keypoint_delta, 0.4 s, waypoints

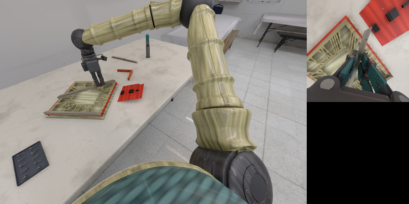R -318 395 559, 0 100 0, 53 0 -85, 12. Base. Head -37 45. Camera 1263, 0 71 71, 100 0 0

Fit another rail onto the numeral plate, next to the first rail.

R525501516502501483502501516
